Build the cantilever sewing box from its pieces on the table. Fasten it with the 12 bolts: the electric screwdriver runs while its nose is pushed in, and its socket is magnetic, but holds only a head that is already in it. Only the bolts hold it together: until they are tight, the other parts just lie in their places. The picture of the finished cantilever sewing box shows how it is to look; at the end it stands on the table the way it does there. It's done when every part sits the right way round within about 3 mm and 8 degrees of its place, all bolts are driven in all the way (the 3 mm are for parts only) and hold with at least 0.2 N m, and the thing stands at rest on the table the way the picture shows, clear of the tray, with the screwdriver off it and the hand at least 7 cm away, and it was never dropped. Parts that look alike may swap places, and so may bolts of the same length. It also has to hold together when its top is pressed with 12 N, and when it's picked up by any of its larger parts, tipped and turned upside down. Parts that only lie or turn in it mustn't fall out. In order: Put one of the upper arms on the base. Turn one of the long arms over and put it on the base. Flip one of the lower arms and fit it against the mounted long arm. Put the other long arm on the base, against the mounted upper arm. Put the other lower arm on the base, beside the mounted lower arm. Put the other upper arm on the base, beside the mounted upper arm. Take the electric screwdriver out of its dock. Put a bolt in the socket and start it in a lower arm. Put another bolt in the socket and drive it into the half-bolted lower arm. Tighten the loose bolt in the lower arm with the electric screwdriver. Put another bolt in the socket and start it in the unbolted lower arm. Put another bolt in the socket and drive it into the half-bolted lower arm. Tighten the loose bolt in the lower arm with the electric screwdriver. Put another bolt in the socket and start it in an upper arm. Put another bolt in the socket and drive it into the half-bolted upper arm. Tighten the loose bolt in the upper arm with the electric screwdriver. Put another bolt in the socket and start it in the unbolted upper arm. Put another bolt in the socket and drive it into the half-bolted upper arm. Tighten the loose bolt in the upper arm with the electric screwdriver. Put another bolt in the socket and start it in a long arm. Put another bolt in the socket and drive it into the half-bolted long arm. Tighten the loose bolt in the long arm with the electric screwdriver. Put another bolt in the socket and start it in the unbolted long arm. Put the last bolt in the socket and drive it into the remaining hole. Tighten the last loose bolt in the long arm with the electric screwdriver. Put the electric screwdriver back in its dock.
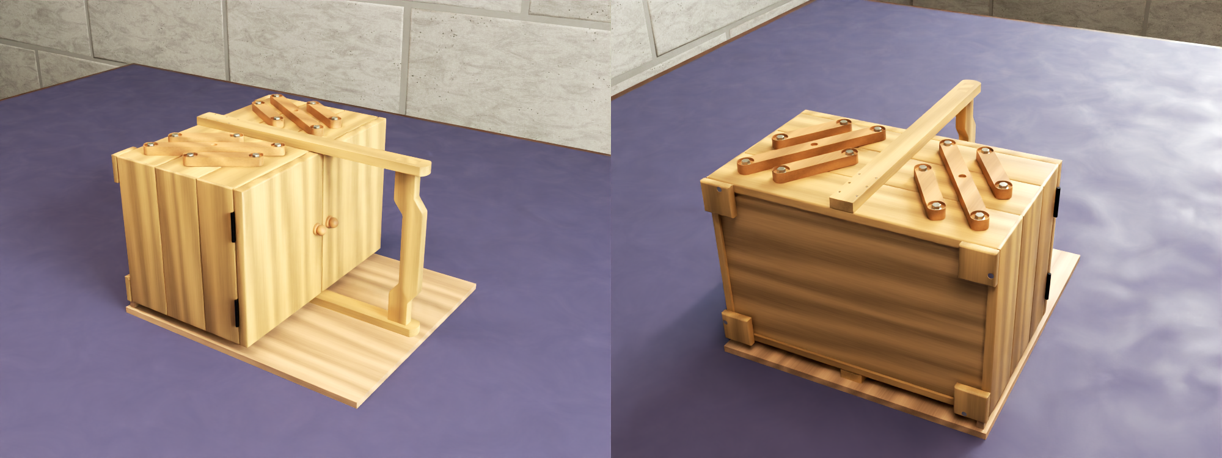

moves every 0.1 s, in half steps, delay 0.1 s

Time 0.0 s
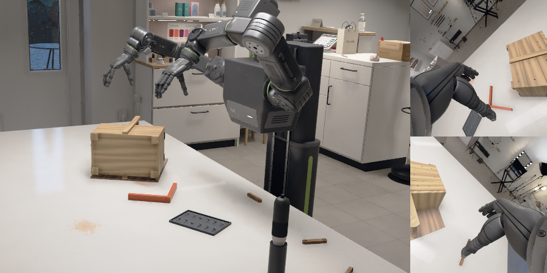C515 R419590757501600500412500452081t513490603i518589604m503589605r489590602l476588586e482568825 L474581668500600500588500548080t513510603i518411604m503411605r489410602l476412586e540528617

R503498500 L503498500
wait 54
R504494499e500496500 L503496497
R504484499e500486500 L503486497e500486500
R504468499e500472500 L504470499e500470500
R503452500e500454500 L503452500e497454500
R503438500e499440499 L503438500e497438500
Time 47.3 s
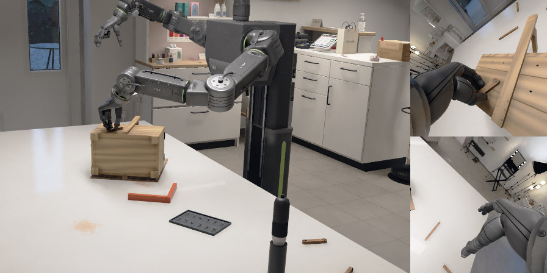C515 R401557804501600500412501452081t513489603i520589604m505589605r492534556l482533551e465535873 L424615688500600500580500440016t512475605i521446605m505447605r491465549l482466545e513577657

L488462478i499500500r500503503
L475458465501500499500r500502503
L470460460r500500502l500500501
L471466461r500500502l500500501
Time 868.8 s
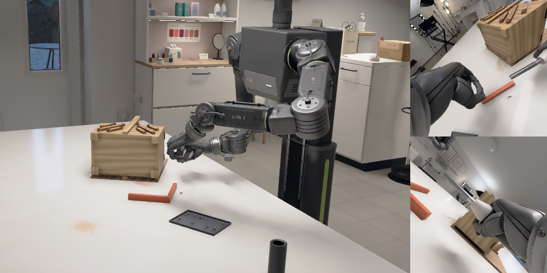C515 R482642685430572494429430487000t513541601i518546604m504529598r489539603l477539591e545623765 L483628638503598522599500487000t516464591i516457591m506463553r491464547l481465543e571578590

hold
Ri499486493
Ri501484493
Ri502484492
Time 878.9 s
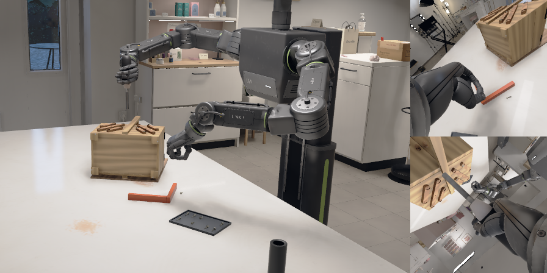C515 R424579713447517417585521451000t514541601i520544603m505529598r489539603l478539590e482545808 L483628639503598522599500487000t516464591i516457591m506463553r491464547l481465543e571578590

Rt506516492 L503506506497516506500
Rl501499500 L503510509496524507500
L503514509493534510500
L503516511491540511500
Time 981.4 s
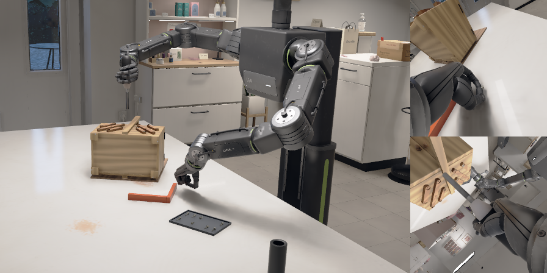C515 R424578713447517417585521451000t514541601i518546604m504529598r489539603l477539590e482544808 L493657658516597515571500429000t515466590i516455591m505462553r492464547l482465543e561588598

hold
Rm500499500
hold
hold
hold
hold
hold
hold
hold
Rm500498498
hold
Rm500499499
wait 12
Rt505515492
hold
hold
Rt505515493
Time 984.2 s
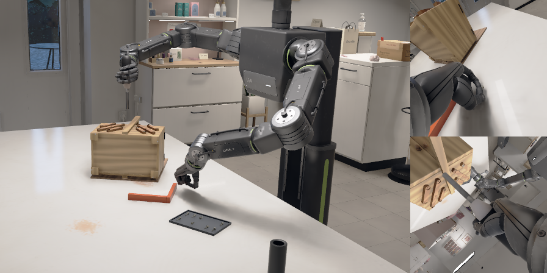C515 R424578713447517417585521451000t514541601i518546604m504529598r489539603l477539591e482544808 L493657658516597515571500429000t515466590i516455591m505462553r492464547l482465543e561588598

hold
hold
hold
hold
hold
hold
hold
hold
hold
hold
hold
hold
Rt506516492
hold
hold
hold
hold
Rl499499500
hold
hold
hold
hold
hold
hold
hold
Rm500500501 Lt501495497
Rl500498499
hold
Rm500499499
hold
Rl499499500
Rt505516492
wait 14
Rl500498500
hold
hold
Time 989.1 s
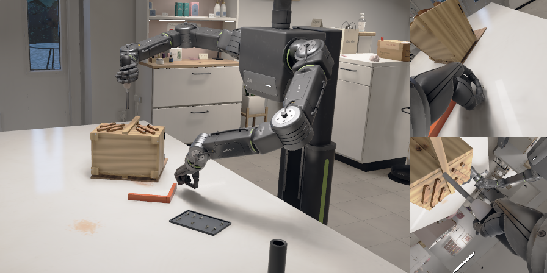C515 R424578713447517417585521451000t514541601i518546604m504530599r489539603l477539591e482544808 L493657658516597515571500429000t515466590i516455591m505462553r492464547l482465543e561588598

hold
hold
hold
hold
hold
Rl501498499
hold
hold
hold
Rm500499499
hold
hold
hold
hold
hold
hold
hold
hold
hold
hold
hold
Rl500499500
hold
hold
hold
hold
hold
hold
Rm500500501
hold
hold
Rm500499499l501498499
Rt505515493
hold
hold
Rt505516492
hold
hold
hold
hold
hold
hold
hold
Rl500499500
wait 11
Rl501498499
hold
hold
hold
hold
hold
hold
hold
hold
hold
Rl500499499
hold
hold
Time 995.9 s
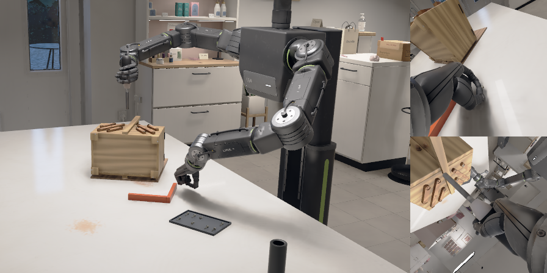C515 R424578713447517417585521451000t514541601i518546604m504530599r489539603l477538590e482544808 L493657658516597515571500429000t515466590i516455591m505462553r492464547l482465543e561588598

Rl499499500
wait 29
Lt502495497
hold
Li500504498
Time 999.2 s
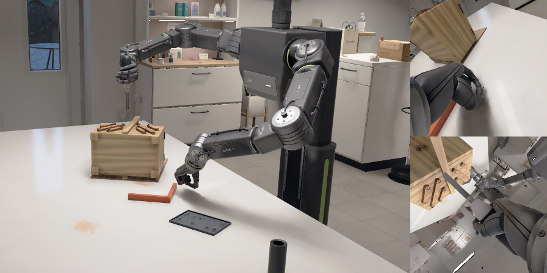C515 R424578713447517417585521451000t514541601i518546604m504530599r489539603l477539590e482544808 L493657658516597515571500429000t516466590i516455591m505462553r492464547l482465543e561588598

hold
hold
Lt500495497
hold
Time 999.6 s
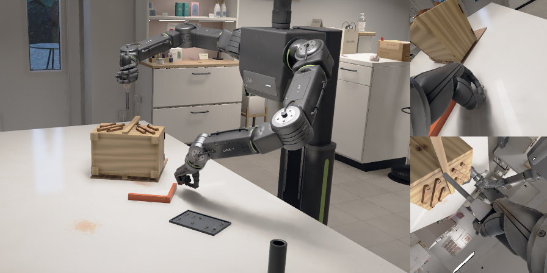C515 R424578713447517417585521451000t514541601i518546604m504530599r489539603l477539590e482544808 L493657658516597515571500429000t516466590i516455591m505462553r492464547l482465543e561588598

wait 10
Rm500499499
hold
hold
hold
hold
hold
hold
hold
Lt499495497
hold
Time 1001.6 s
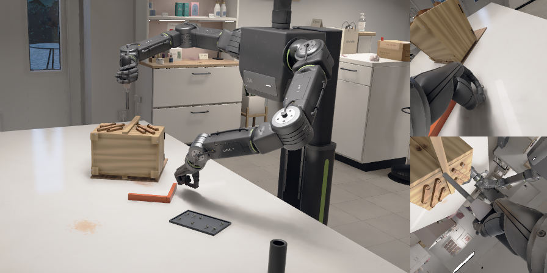C515 R424578713447517417585521451000t514541601i518546604m504530598r489539603l477539590e482544808 L493657658516597515571500429000t516466590i516455591m505462553r492464547l482465543e561588598

hold
hold
Rm500499500
hold
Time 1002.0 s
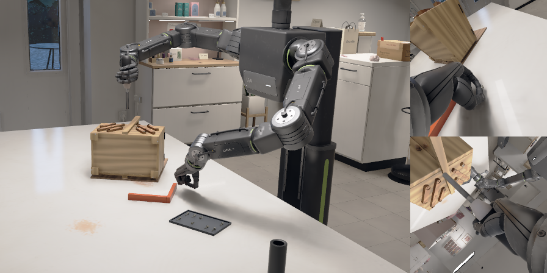C515 R424578713447517417585521451000t514541601i518546604m504529599r489539603l477539590e482544808 L493657658516597515571500429000t515466590i516455591m505462553r492464547l482465543e561588598

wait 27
Rm500498499
hold
hold
hold
Li501505497
hold
hold
hold
hold
hold
hold
hold
hold
hold
hold
hold
hold
hold
hold
Rl500499500
hold
hold
hold
Rl500498499
hold
hold
Rm501498498l500499500
hold
hold
Rm500497498
hold
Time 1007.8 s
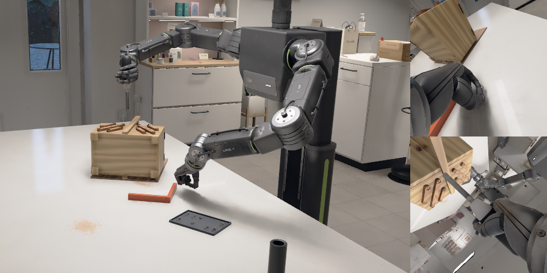C515 R424578713447517417585521451000t514541601i518546604m504529598r489539603l477539590e482544808 L493657658516597515571500429000t515466590i516455591m505462553r492464547l482465543e561588598

hold
Rm500499499
hold
hold
hold
Rl501498499
Rm500499500
hold
Rl500499500
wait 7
Lt499496497
hold
hold
hold
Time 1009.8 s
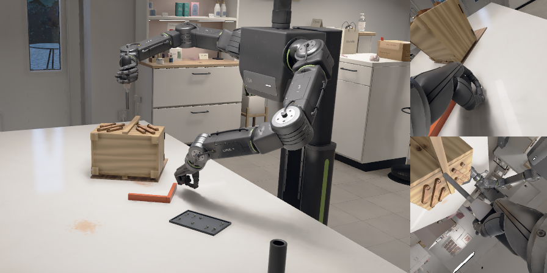C515 R424578713447517417585521451000t514541601i518546604m504529598r489539603l477539591e482544808 L493657658516597515571500429000t514466589i516455591m505462553r492464547l482465543e561588598

hold
Lt501496498
hold
hold
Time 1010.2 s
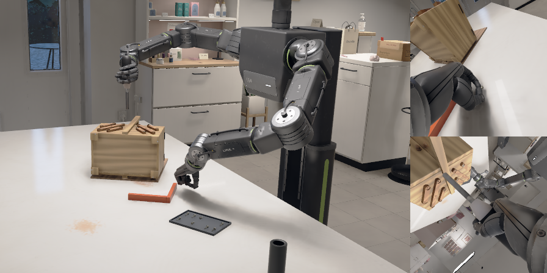C515 R424578713447517417585521451000t514541601i518546604m504529598r489539603l477539591e482544808 L493657658516597515571500429000t514466589i516455591m505462553r492464547l482465543e561588598

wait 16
Rl501498499
hold
hold
hold
Rl500499500
hold
hold
hold
hold
hold
hold
hold
hold
Lt502496499
hold
hold
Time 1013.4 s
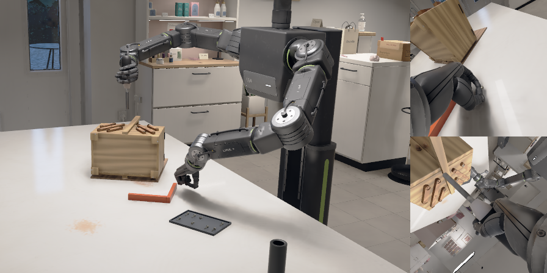C515 R424578713447517417585521451000t514541601i518546604m504529598r489539603l477539591e482544808 L493657658516597515571500429000t515466590i516455591m505462553r492464547l482465543e561588598

hold
Lt500496498
hold
hold
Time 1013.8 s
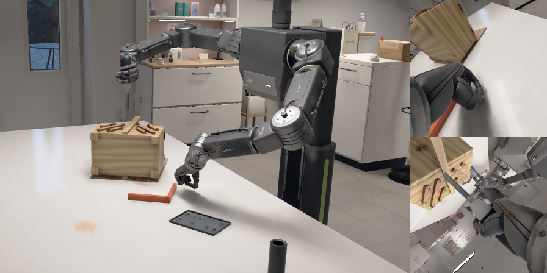C515 R424578713447517417585521451000t514541601i518546604m504529598r489539603l477539591e482544808 L493657658516597515571500429000t515466590i516455591m505462553r492464547l482465543e561588598

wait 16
Rl500498499
hold
hold
hold
hold
hold
hold
hold
hold
Rl499499500
Rt506515492
hold
hold
Rt506515493
hold
hold
hold
hold
hold
hold
hold
Rl500498499
hold
hold
hold
hold
Rl499499500
hold
Lt499496498
hold
hold
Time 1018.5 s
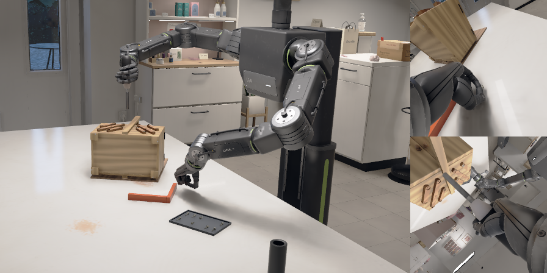C515 R424578713447517417585521451000t514541601i518546604m504529598r489539603l477539590e482544808 L493657658516597515571500429000t515466590i516455591m505462553r492464547l482465543e561588598

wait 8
Rm500499500
hold
hold
Rm500499499 Lt500496498
hold
hold
hold
L503498500501498501500
L503498500501492501500
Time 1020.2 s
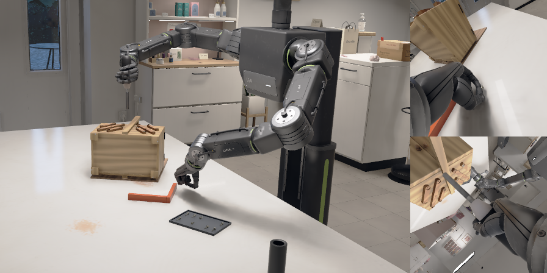C515 R424578713447517417585521451000t514541601i518546604m504529598r489539603l477539590e482544808 L493657658516597516571500429000t514466590i516455591m505462553r492464547l482465543e561588598

L504498499501484501500
L504498499500476500500
L504498499500468500500
L503498497499462501500
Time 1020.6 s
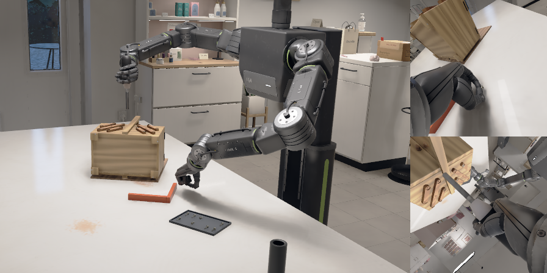C515 R424578713448517417585521451000t514541601i518546604m504529598r489539603l477539590e482544808 L493657657514597517579500438000t514466590i516455591m505462553r492464547l482465543e564588597

L504498499500458500500
Rt505516492 L503498500500458500500
L503498500500456500500
L503498500500456503500
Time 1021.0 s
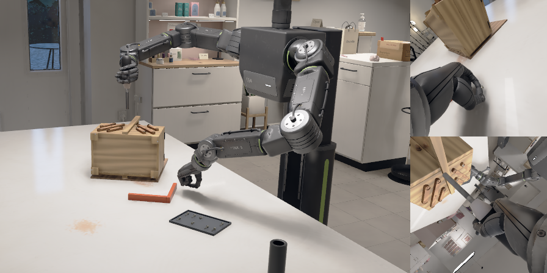C515 R424578713448517417585521451000t514541601i518546604m504529598r489539603l477539590e482544808 L493657657510597520591499458000t514466590i516455591m505462553r492464547l482465543e569591598

L504500499500456503500
L504500499500456503500
L504500499500456500500
L503498500500456500500
